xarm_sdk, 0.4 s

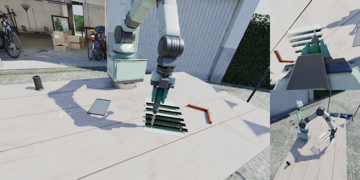R 503 -52 170, 1 -1 -100, -53 -85 0, 34. Camera 861 -372 451, -77 43 -47, 43 90 11
arm.set_servo_cartesian([503.2, -51.6, 170.4, 179.7, -0.6, -31.7])
arm.set_gripper_position(307)

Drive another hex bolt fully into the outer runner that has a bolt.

arm.set_servo_cartesian([503.2, -51.5, 169.4, 179.8, -0.6, -31.7])
arm.set_gripper_position(3)
